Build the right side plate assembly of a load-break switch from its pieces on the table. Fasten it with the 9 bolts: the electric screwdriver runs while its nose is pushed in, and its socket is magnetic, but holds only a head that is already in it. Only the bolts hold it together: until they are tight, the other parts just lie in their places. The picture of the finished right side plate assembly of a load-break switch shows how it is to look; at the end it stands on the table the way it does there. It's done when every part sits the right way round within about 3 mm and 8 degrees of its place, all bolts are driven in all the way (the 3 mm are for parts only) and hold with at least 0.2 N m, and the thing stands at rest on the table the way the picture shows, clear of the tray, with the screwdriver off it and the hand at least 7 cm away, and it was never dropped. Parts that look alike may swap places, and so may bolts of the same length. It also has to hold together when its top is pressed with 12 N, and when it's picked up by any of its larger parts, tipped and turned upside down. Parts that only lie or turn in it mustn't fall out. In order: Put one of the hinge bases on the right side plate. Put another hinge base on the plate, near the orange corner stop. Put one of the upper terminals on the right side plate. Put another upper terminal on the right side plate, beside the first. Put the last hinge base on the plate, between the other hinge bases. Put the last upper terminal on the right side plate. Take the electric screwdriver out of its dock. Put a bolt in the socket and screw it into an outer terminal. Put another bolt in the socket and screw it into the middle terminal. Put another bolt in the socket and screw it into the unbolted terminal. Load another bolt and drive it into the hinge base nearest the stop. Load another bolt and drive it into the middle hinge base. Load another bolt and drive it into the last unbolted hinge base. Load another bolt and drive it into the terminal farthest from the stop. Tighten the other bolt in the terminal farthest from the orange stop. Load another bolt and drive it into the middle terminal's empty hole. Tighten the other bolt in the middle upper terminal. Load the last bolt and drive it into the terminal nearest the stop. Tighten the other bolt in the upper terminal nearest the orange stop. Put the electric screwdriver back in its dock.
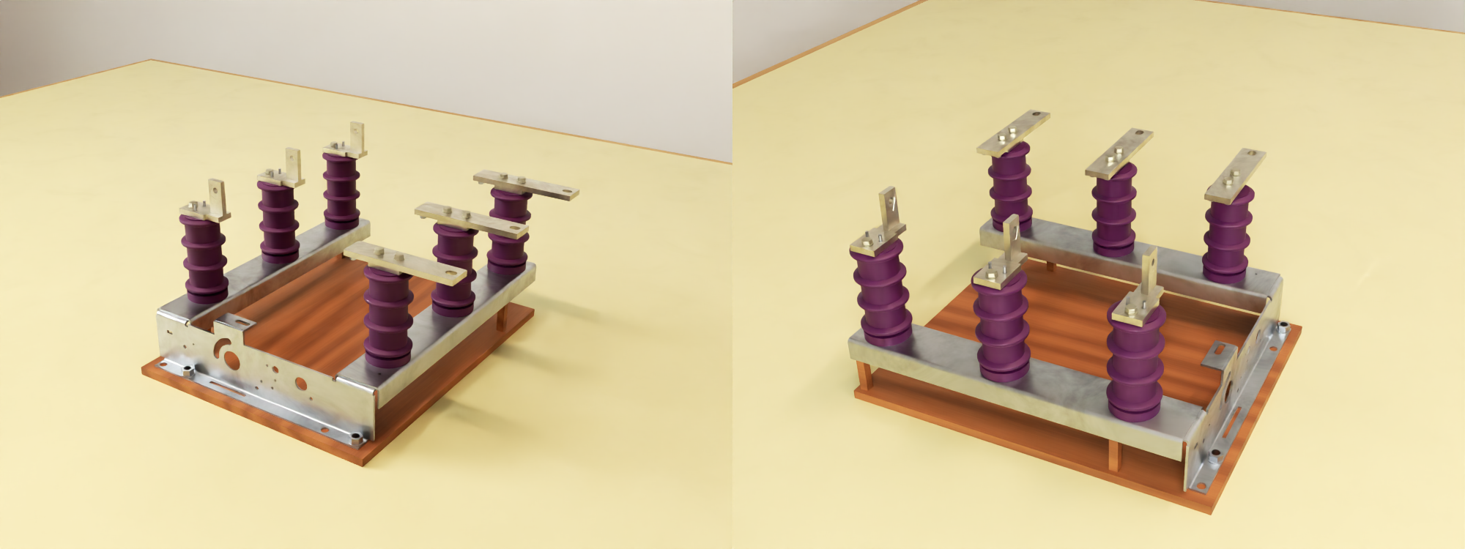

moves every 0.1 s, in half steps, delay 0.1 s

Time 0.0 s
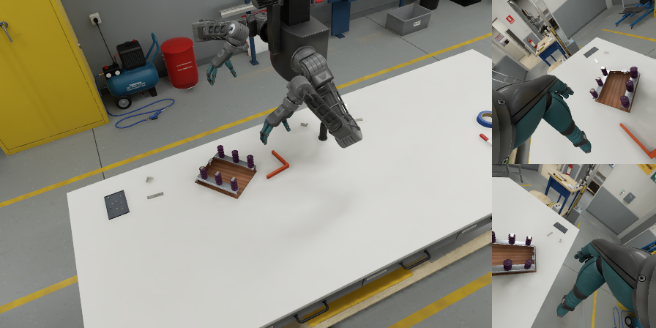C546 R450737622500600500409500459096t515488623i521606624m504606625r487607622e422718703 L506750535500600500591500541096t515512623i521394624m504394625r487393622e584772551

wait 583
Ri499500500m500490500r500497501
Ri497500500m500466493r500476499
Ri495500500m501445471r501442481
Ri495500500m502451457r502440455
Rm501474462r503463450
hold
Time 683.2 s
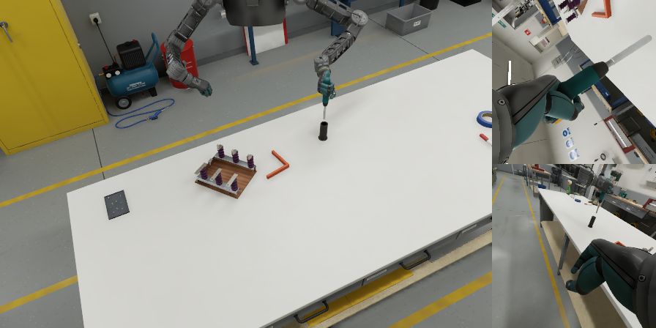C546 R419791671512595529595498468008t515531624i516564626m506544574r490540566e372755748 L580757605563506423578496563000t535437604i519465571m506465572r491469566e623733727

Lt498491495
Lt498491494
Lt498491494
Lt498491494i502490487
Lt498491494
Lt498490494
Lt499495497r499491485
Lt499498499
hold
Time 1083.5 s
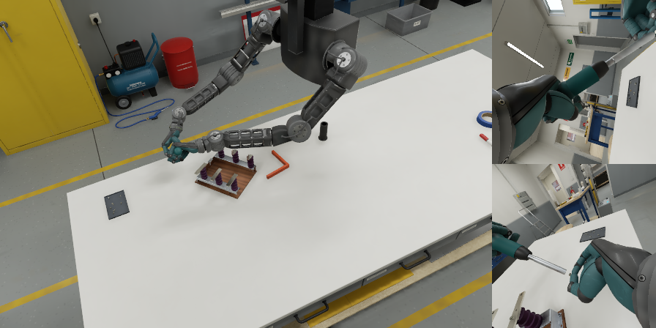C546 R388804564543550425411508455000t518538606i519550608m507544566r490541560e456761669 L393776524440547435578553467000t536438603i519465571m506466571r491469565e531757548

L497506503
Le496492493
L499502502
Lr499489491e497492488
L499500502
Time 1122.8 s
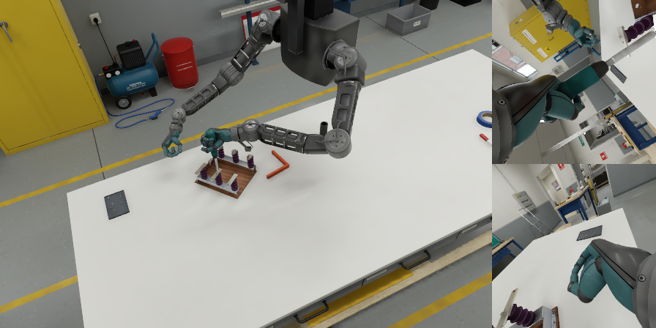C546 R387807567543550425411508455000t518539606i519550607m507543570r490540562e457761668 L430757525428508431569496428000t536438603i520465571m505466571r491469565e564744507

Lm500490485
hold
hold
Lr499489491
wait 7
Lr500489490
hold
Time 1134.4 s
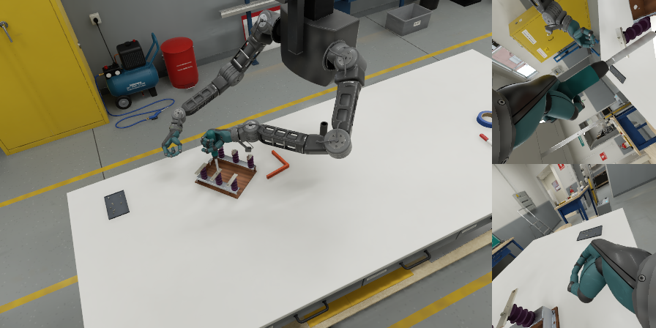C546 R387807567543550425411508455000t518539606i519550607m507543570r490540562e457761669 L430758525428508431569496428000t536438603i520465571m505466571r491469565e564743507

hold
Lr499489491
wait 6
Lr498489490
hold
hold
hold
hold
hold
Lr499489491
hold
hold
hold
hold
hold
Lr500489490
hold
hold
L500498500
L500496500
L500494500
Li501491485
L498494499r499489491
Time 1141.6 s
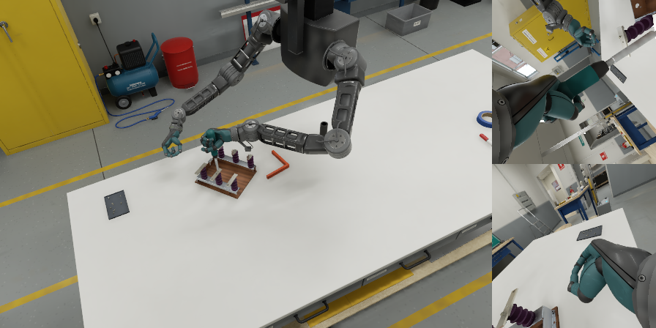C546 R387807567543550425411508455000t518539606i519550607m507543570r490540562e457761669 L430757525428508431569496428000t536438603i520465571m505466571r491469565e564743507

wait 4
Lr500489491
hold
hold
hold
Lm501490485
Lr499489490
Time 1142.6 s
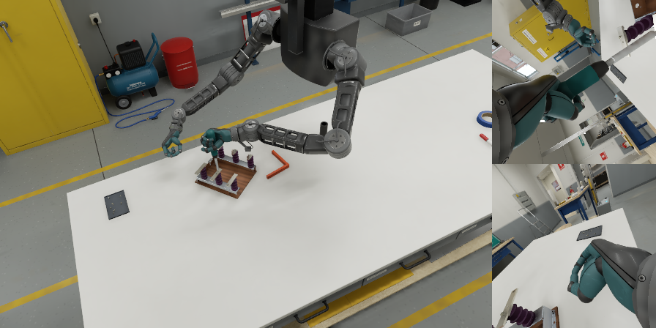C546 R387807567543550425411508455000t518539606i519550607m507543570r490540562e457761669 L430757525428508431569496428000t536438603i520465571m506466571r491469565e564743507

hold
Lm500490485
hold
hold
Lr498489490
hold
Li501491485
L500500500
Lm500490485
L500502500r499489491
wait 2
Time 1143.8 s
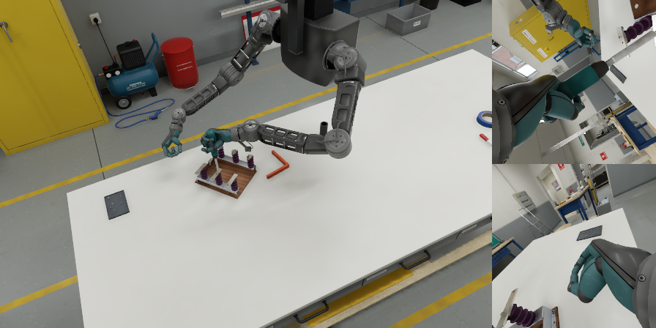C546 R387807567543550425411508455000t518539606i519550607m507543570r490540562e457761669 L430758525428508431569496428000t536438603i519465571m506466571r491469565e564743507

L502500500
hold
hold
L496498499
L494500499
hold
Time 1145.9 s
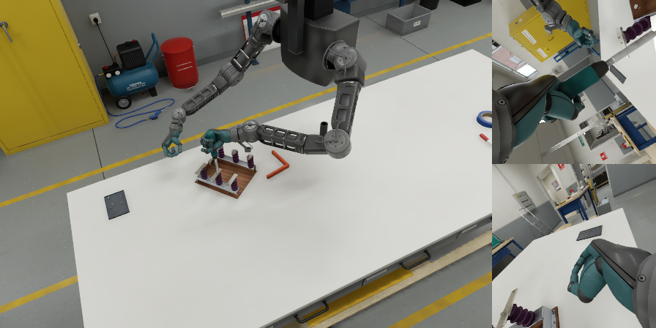C546 R387807567543550425411508455000t518539606i519550607m507543570r490540562e457761669 L429758525428508431569496428000t536438603i520465571m505466571r491469565e564744507

L504500501
L501500504
Lr499489491
hold
L498498499
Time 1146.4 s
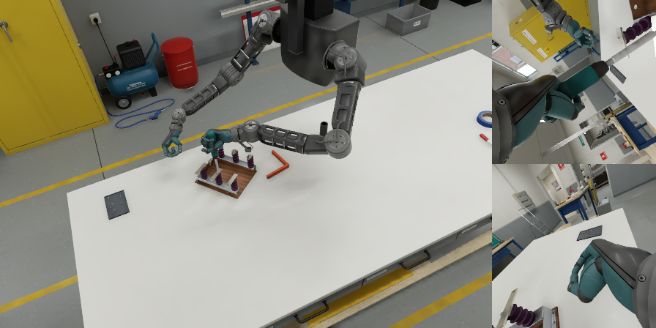C546 R387807567543550425411508455000t518539606i519550607m507543570r490540562e457761669 L430758525428508431569496428000t536438603i520465571m505466571r491469565e564744507

hold
L500500500
Lm501490485r498489490
hold
hold
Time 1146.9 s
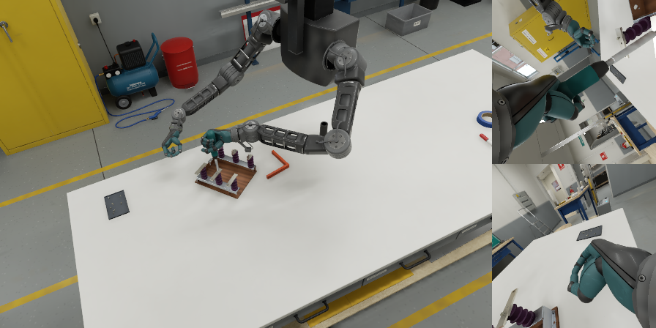C546 R387807567543550425411508455000t518539606i519550607m507543570r490540562e457761669 L430759525428508431569496428000t536438603i520465571m506466571r491469565e564744507

Lr499489491
hold
hold
hold
Lm500490485
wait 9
Lm499489485
hold
hold
hold
hold
Lm500489485
hold
hold
hold
hold
hold
Lm501489486
hold
hold
hold
hold
hold
Lm500490485
hold
hold
Li501491485
hold
hold
hold
hold
Lr500489490
hold
hold
hold
Lm499490485
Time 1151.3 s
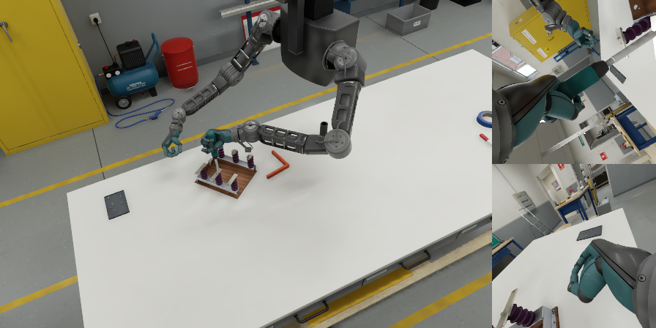C546 R387807567543550425411508455000t518539606i519550607m507543570r490540562e457761669 L430759525428508431569496428000t536438603i519465571m506466571r492469565e564744507

hold
Lr499489491
hold
Lm500490485
hold
Lr498489490
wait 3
Li502491485
hold
Lm501490485
L498500500
L498502500
L498504500r499489490
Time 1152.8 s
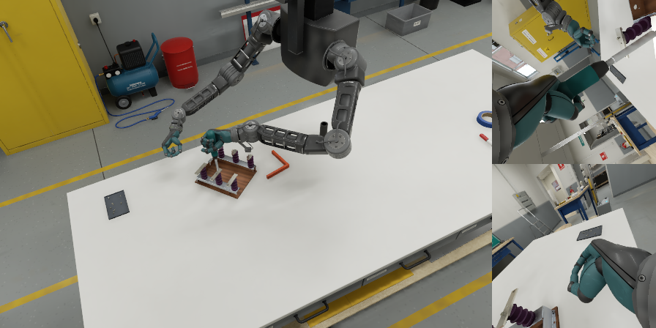C546 R387807567543550425411508455000t518539606i519550607m507543570r490540562e457761669 L429759525428508431569496428000t536438603i520465571m506466571r491469565e564744507

hold
L500502500
hold
hold
L500500498
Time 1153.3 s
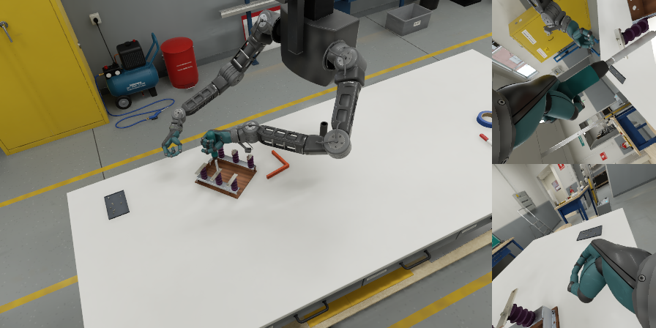C546 R387807567543550425411508455000t518539606i519550607m507543570r490540562e457761669 L429760525428508431569496428000t536438603i520465571m506466571r491469565e564745508

L500502498m500490484r500489491
L500502500
L500502500
L500504500
L500498500
Lr499489491
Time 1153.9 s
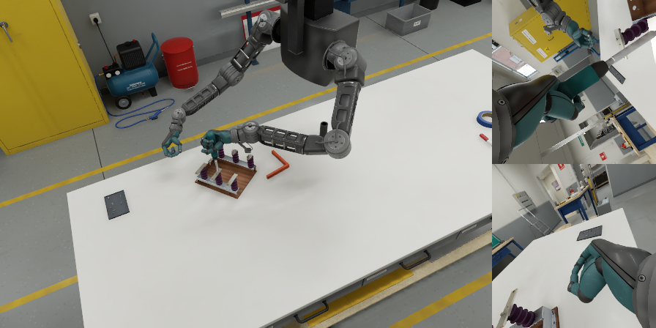C546 R387807567543550425411508455000t518539606i519550607m507543570r490540562e457761669 L429760525428508431569496428000t536438603i520465571m506466571r491469565e564745508

hold
hold
hold
hold
hold
Lm499490485r498489490
hold
hold
hold
Lr499489491
hold
Lm500490485
hold
hold
hold
Lm501489485
L500500500
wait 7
Lm500489485
hold
Lr500489491
hold
hold
hold
hold
Lm499489485
Lr499489490
hold
hold
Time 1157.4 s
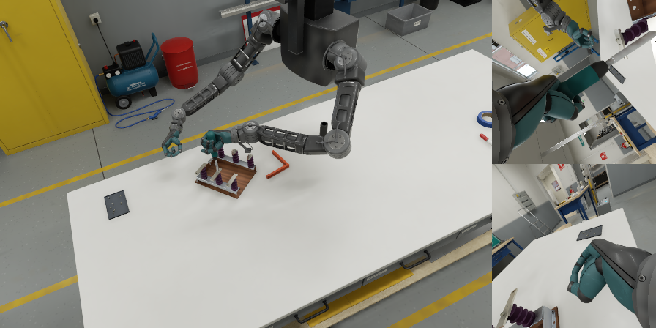C546 R387807567543550425411508455000t518539606i519550607m507543570r490540562e457761669 L429760525428508431569496428000t536438603i520465571m505466571r491469565e564745508

hold
Lr498489491
Lm500489486
hold
hold
hold
hold
hold
Lm501490485
Lr499489490
hold
Li501491485
hold
hold
hold
hold
Lm500490485
Lr500489491
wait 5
Lr499489490
hold
hold
hold
Lr498489491
Lm499490485
hold
hold
Li502492485
Lm500490485
hold
Lr499489490
hold
hold
Lm501490485
hold
hold
Lr500489491
L500500498
hold
L501500498
L502500501500500498500
L501500504m500490484r499489490
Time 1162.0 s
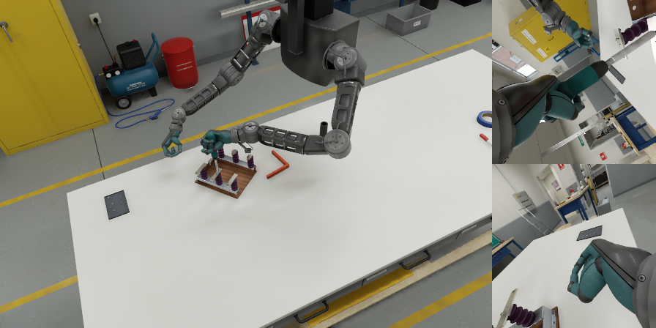C546 R387807567543550425411508455000t518539606i519550607m507543570r490540562e457761669 L429760525428508431569496428000t536438603i520465571m506466571r492469565e564745508

L497500503
L496500501
L495500497
L497500495r498489491
L501500496
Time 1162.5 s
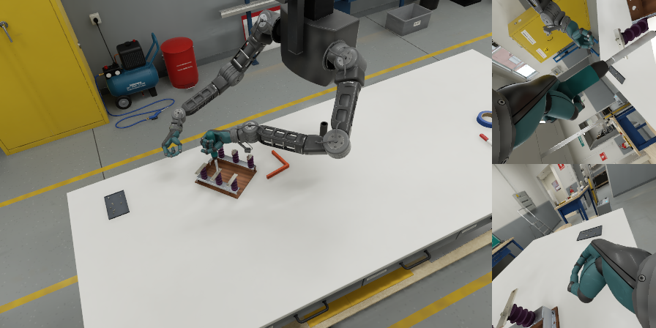C546 R387807567543550425411508455000t518539606i519550607m507543570r490540562e457761669 L429760525428508431569495428000t536438603i520465571m506466570r491469565e563745508

L505500497m499490485
L506500499
L504500501
L503500503
L499500504
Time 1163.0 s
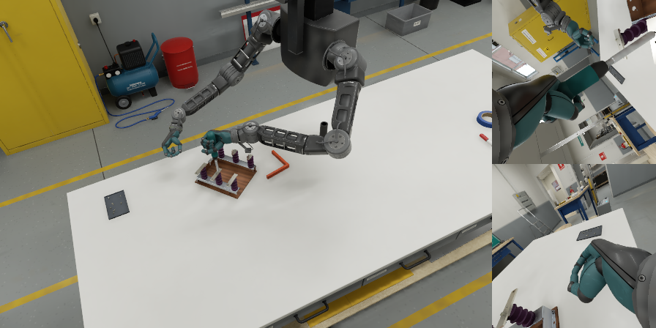C546 R387807567543550425411508455000t518539606i519550607m507543570r490540562e457761669 L430760525429508431569496428000t536438603i520465571m505466571r491469565e564745508

L495500503i501491485
L494500501m500490485r499489491
hold
hold
hold
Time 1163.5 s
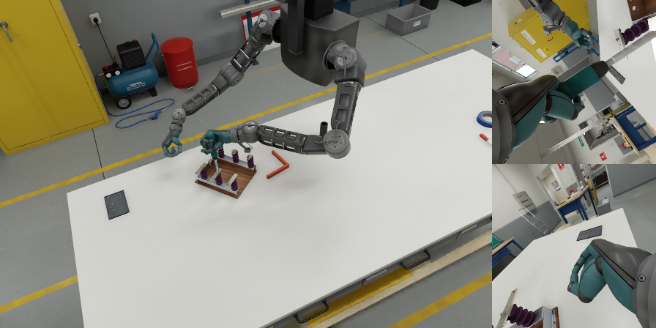C546 R387807567543550425411508455000t518539606i519550607m507543570r490540562e457761669 L429760526428508431569495428000t536438603i519465571m505466571r491469565e563745508

Lm501490485
hold
Lr500489491
Li502491485
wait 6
Lm500489485r499489490
hold
hold
hold
hold
Lr498489491
hold
hold
hold
Lm500489486
hold
hold
hold
Lr499489490
hold
hold
hold
Lr500489491
hold
Lm500490485
hold
hold
hold
hold
L500500500r499489490
L501500498
L505500497
L505500497
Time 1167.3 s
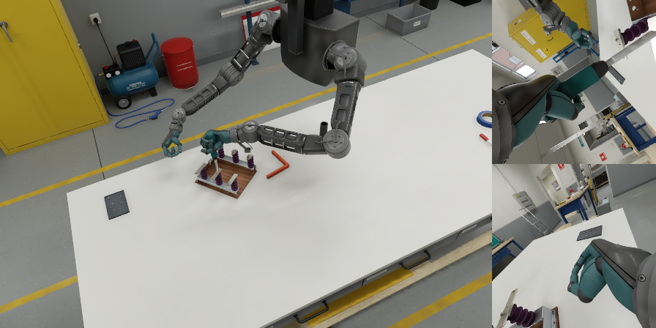C546 R387807567543550425411508455000t518539606i519550607m507543570r490540562e457761669 L429760525428508431569495428000t536438603i520465571m505466571r491469565e563745508

L505500497
hold
Lr498489491
hold
hold
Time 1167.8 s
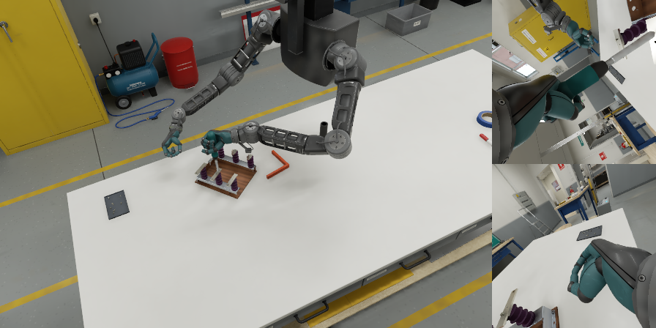C546 R387807567543550425411508455000t518539606i519550607m507543570r490540562e457761669 L430760525429508431569496428000t536438603i520465571m505466571r491469565e564745508

hold
hold
hold
hold
Lr499489491
hold
hold
hold
Li501491485
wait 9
Lr500489491
hold
Li502491485
Lm500490484
hold
Lr499489491
hold
hold
hold
hold
Lr498489491
hold
hold
Lm500490485
hold
L500500500
L498500500
L497500503r499489491
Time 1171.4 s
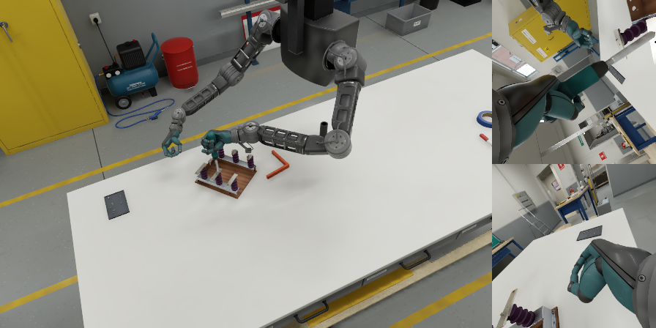C546 R387807567543550425411508455000t518539606i519550607m507543570r490540562e457761669 L430760525429508431569496428000t536438603i520465571m505466571r491469565e564745508

L496502501
hold
L500504498
L500506500
L500506500
L500506498
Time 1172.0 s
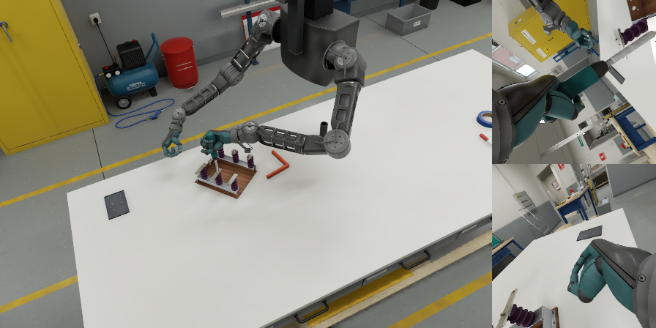C546 R387807567543550425411508455000t518539606i519550607m507543570r490540562e457761669 L429760525428509431569496428000t536438603i520465571m505466571r491469565e563745508

L500508498
hold
hold
L502506500
hold
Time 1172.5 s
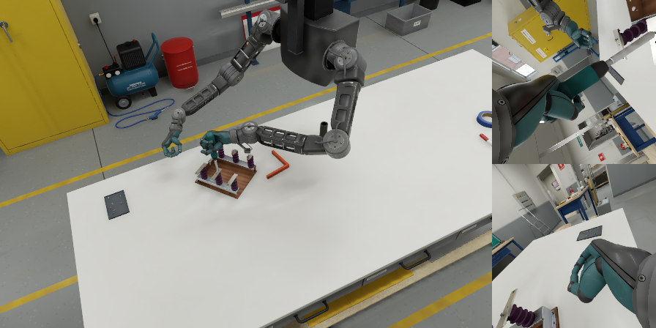C546 R387807567543550425411508455000t518539606i519550607m507543570r490540562e457761669 L429761525429509431569496428000t536438603i520465571m505466571r491469565e563745508

hold
Lr500489491
hold
hold
hold
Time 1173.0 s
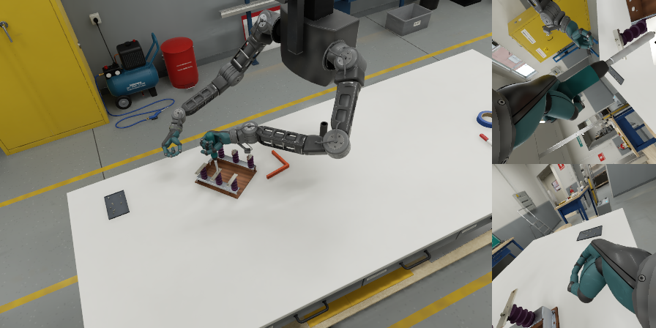C546 R387807567543550425411508455000t518539606i519550607m507543570r490540562e457761669 L429761525429510431569496428000t536438603i520465571m505466571r491469565e563745508

hold
hold
Lm500489485
Lr499489490
hold
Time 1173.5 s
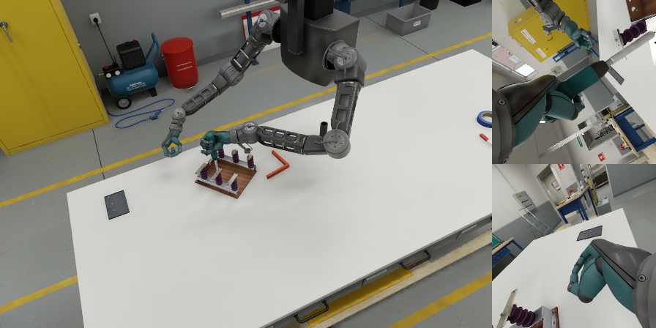C546 R387807567543550425411508455000t518539606i519550607m507543570r490540562e457761669 L429761525429510431569496428000t536438603i520465571m505466571r491469565e563745508

hold
hold
hold
hold
hold
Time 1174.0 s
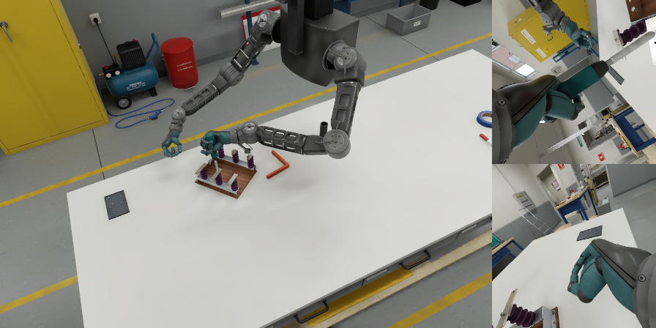C546 R387807567543550425411508455000t518539606i519550607m507543570r490540562e457761669 L429761525429509431569496428000t536438603i520465571m505466571r491469565e563745508

hold
Lr498489491
hold
hold
hold
hold
Lr499489491
Lm501489486
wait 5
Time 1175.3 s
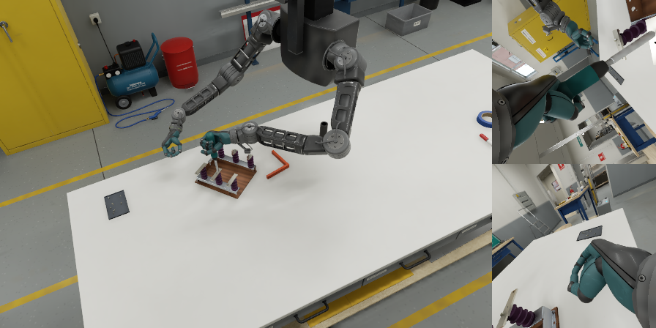C546 R387807567543550425411508455000t518539606i519550607m507543570r490540562e457761669 L429761525429509431569496428000t536438603i520465571m506466571r491469565e563745508

L502504501m500490485
L502502501i501491485r500489490
L502500501
L502498501
L502498501
L502498501
Lr499489491
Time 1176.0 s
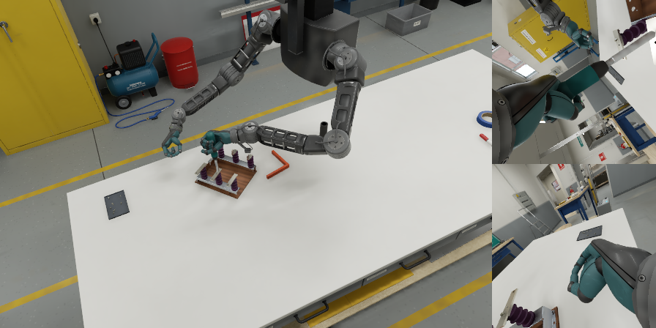C546 R387807567543550425411508455000t518539606i519550607m507543570r490540562e457761669 L429760525428509431569496428000t536438603i519465571m506466571r491469565e563745508

hold
L500496500
hold
L500494500m500490485
hold
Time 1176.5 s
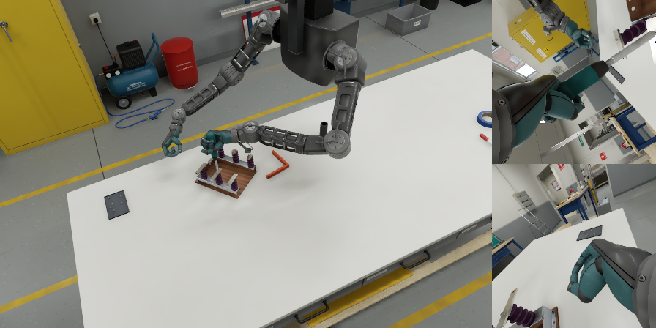C546 R387807567543550425411508455000t518539606i519550607m507543570r490540562e457761669 L429760525428508431569496428000t536438603i519465571m506466571r491469565e564745508

L500492500r498489491
hold
L500496500
hold
hold
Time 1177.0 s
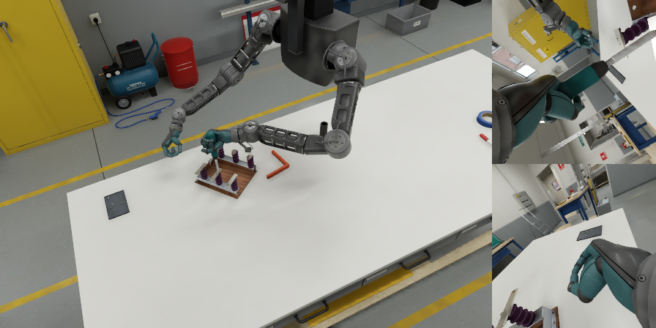C546 R387807567543550425411508455000t518539606i519550607m507543570r490540562e457761669 L429759525428508431569495428000t536438603i519465571m506466571r491469565e564745508

hold
Lr499489490
hold
Li502491486
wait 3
L500496500
L500492500500500500500
L500480500
L500470498500500500500
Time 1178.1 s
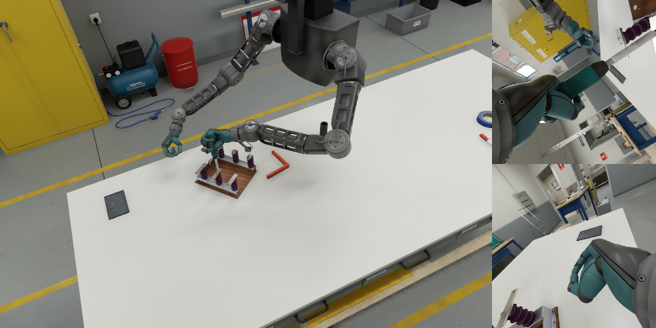C546 R387807567543550425411508455000t518539606i519550607m507543570r490540562e457761669 L430758525428508431569495428000t536438603i520465571m506466571r491469565e564744507

L500464498i502491485
L500466500500500500500
L499472502r500489491
L500482500m499490485
L500490498
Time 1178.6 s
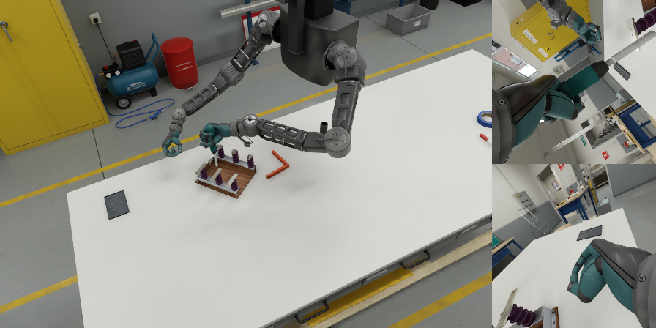C546 R387807567543550425411508455000t518539606i519550607m507543570r490540562e457761669 L429750525428506431569495428000t536438603i520465571m506466571r491469565e563740505

hold
hold
Lr499489490
Li501491485m500490484
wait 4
Lr498489491
hold
Lm501490485
hold
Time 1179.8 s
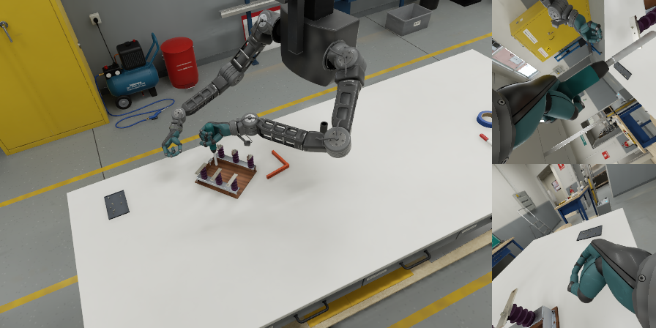C546 R387807567543550425411508455000t518539606i519550607m507543570r490540562e457761669 L429749525428506431569495428000t536438603i519465571m506466571r491469565e563740505

hold
hold
hold
hold
hold
Lr499489490
Li502491485
hold
hold
Lm500489485
Lr500489491
hold
hold
hold
Lr499489491
hold
hold
Lm499489485
hold
Lr498489491
hold
hold
hold
Lm500489485
hold
Lr499489490
hold
hold
Lm501489485
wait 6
Lm500489486
Li501491485
hold
Lr500489491
hold
hold
hold
hold
hold
Lr499489490
Lm500490485
hold
hold
Lr498489491
hold
hold
hold
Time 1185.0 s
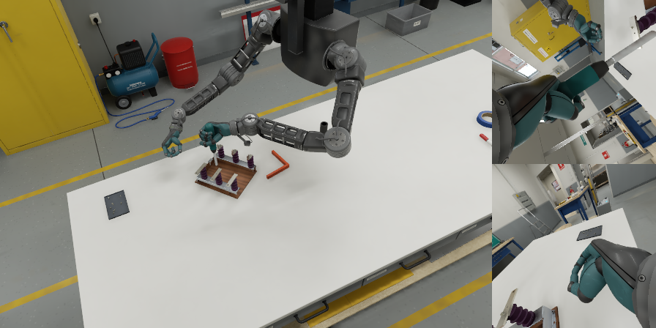C546 R387807567543550425411508455000t518539606i519550607m507543570r490540562e457761669 L429749525428506431569495428000t536438603i520465571m506466571r491469565e563740505

hold
hold
hold
Li502492485
Lr499489490
hold
hold
hold
hold
Lm499490485
hold
hold
hold
hold
Lm500490485r500489490
hold
hold
hold
Lm500490484r499489491
hold
hold
hold
Lm501490485
hold
hold
hold
Lr498489491
Lm500490485
hold
hold
hold
hold
hold
Li501491485
hold
hold
Lr499489490
Lm500490485
hold
hold
hold
hold
Lr500489491
hold
hold
hold
Lr499489491
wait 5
R499500502
B500500501
R499500504 Lr498489491 B500500502
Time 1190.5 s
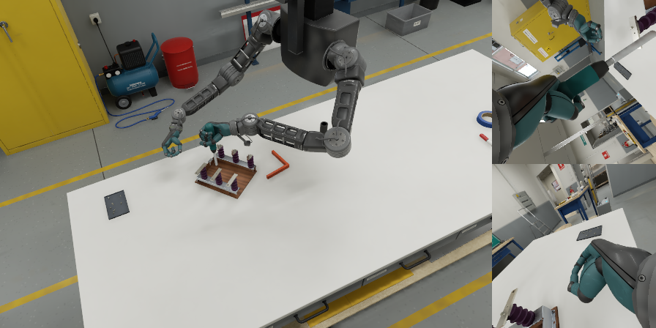C546 R387807568543550425411508455000t518539606i519550607m507543570r490540562e457761669 L429749525428506431569495428000t536438603i519465571m506466571r491469565e563740505

R498500507500502500500 B500500503
R496500507 Lm499489486 B500500503
R496500509500502500500 B500500504
R495500512500502500500 B500500505
R495500514500502500500 B500499506
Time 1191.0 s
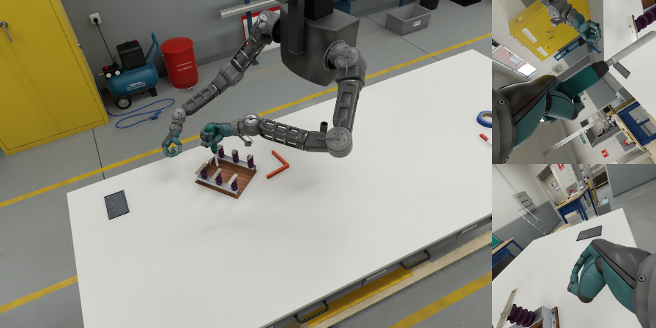C546 R387807567543550425411508455000t518539606i519550607m507543570r490540562e457762669 L431749524429506430570495429000t536438603i519465571m505466571r491469565e564740505

R496500516500502500500 Li502492485m500490485 B500499507
R494500518500504500500 B500500508
R494500518 B500500508
R494500518500504500500 Lr500489490 B500500509
R491498523500504500500 Lm501490485 B500500510
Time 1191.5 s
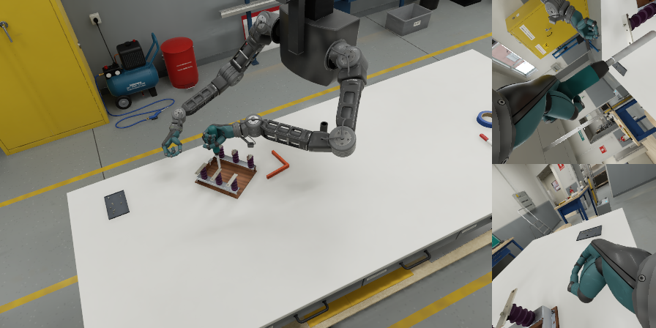C546 R387807567543550425411508455000t518539606i519550607m507543570r490540562e456762670 L434749520431506428572495431000t536438603i520465571m505466571r491469565e567740505

R490500527500504500500 B500499511
R490500525500504500500 B500499512
R490500527500504500500 B500500512
R491500529500506500500 B500500513
R491500531500506500500 B500499514
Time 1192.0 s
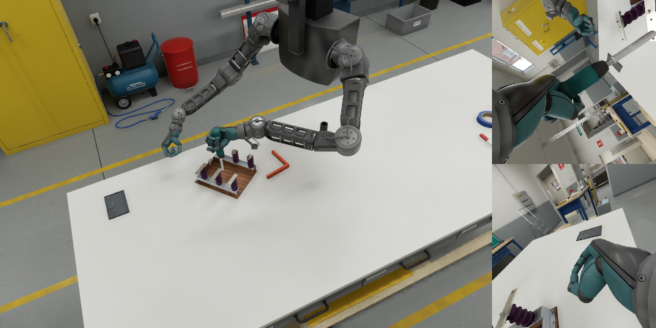C546 R387807568543550425411508455000t518539606i519550607m507543570r490540562e455763672 L438749515434506425575495434000t536438603i520465571m506466571r491469565e572740506

R488500534500506500500 B499499514
R486500534500506500500 B499500515
R490500535500506500500 Lr498489490 B500500516
R488498534500506500500 Lm500490485 B500499516
R485500539500506500500 B500499517
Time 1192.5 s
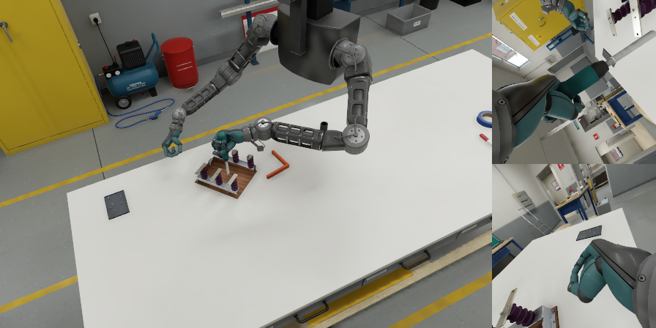C546 R387807567543550425411508455000t518539606i519550607m507543570r490540562e454763673 L445749509439506421579495439000t536438603i520465571m506466571r491469565e579740508

R486500543500508500500 B500499518
R487500540500508500500 B500499518
R487500540498508500500 Lr499489491 B500500519
R484500543498508500500 B499500519
R486500545500508500500e501492537 B499499520
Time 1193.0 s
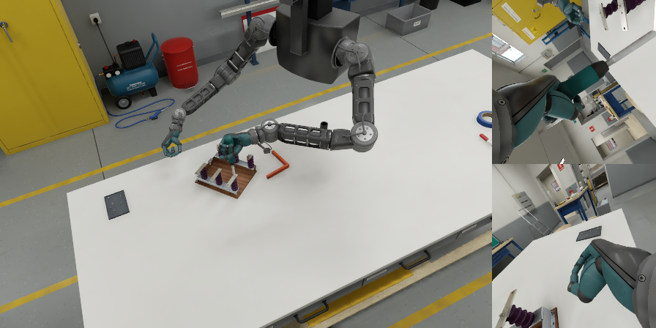C546 R386807567542549424411508455000t518539606i519550607m507543570r490540562e452764675 L453749502445506417583495444000t536438603i520465571m506466571r491469565e587740510

R485500547500508500500 B500499521
R481498548500508500500 B500499521
R484500545500508500500 B500499521
R485502549500508500500 B499499522
R482500552500508498500 Lm499490485 B499499522
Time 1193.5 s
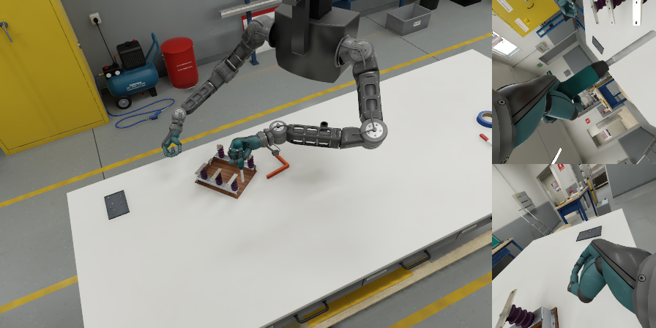C546 R387807567543550424411508455000t518539606i519550607m507543570r490540562e449762678 L464749495451506413587495451000t536438603i520465571m506466571r491469565e596740514

R482500552500508500500 B500499522
R481500550500510500500 L498498500 B500499523
R484500551500510500500 Lm500490485 B499499524
R484500553500510500500 B499499524
R482500554500510500500 B500499524
